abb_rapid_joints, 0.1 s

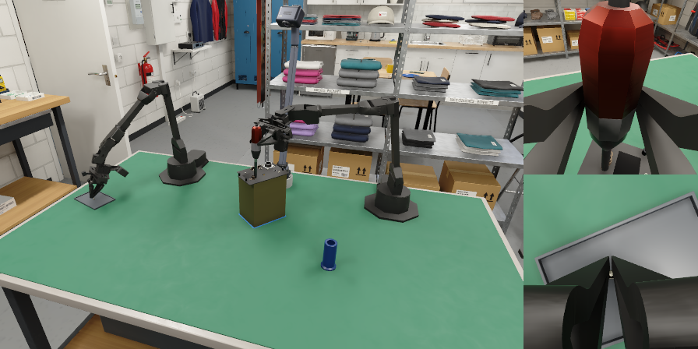R joints -37 6 127 9 22 -9, 382 -702 790, 37 -21 -90, -58 -81 -5, 2. L joints 79 11 85 -74 54 -93, 321 -16 1082, 88 -39 -28, -40 -92 2, 33. Camera 1341 318 1507, -85 -26 -45, -29 96 0
T_ROB_R: MoveAbsJ [-37.5,6.2,126.9,9.2,22.2,-9.1], vmax, fine, tool0;
T_ROB_R: g_MoveTo 1.7;
T_ROB_L: MoveAbsJ [78.6,11.0,85.0,-74.2,54.3,-93.2], vmax, fine, tool0;
T_ROB_L: g_MoveTo 32.7;

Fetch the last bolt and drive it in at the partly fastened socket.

T_ROB_R: MoveAbsJ [-37.5,9.1,119.6,8.2,35.1,-7.8], vmax, fine, tool0;
T_ROB_R: g_MoveTo 0.0;
T_ROB_L: g_MoveTo 22.4;
